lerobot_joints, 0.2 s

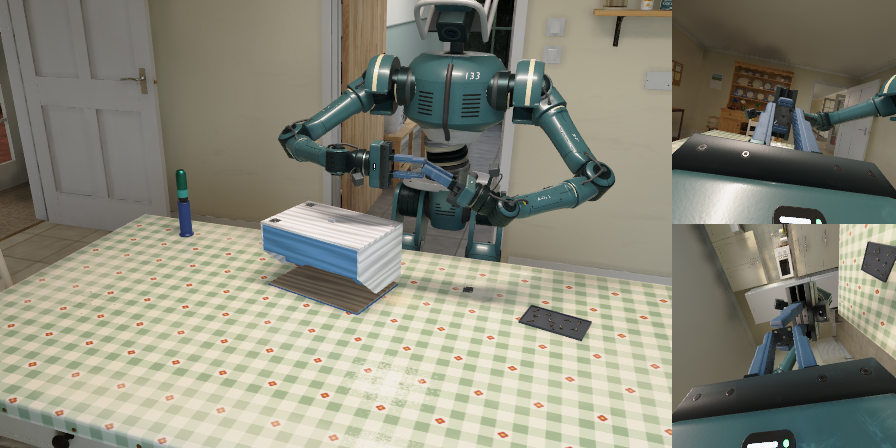R joints 51 42 -60 97 -33 45 7, 458 -8 348, -2 100 0, 0 0 -100, 26. L joints 40 37 -61 92 5 49 -125, 457 13 348, 9 -88 46, -99 -10 -1, 25. Torso joints 464. Base. Camera 1869 270 757, -88 -31 -36, -33 94 0
{"right_j1.pos": 50.7, "right_j2.pos": 41.7, "right_j3.pos": -60.0, "right_j4.pos": 97.3, "right_j5.pos": -32.5, "right_j6.pos": 44.8, "right_j7.pos": 6.5, "right_grip.pos": 23, "left_j1.pos": 39.8, "left_j2.pos": 37.2, "left_j3.pos": -61.2, "left_j4.pos": 92.4, "left_j5.pos": 4.7, "left_j6.pos": 48.5, "left_j7.pos": -125.3, "left_grip.pos": 23, "t1.pos": 463.8, "forward.pos": 0.0, "left.pos": 0.0, "turn_left.pos": 0.0}

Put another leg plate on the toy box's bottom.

{"right_j1.pos": 50.7, "right_j2.pos": 41.7, "right_j3.pos": -60.0, "right_j4.pos": 97.3, "right_j5.pos": -32.6, "right_j6.pos": 44.8, "right_j7.pos": 6.5, "right_grip.pos": 21, "left_j1.pos": 39.7, "left_j2.pos": 37.2, "left_j3.pos": -61.2, "left_j4.pos": 92.4, "left_j5.pos": 4.7, "left_j6.pos": 48.5, "left_j7.pos": -125.3, "left_grip.pos": 36, "t1.pos": 463.8, "forward.pos": 0.0, "left.pos": -0.2, "turn_left.pos": 0.0}
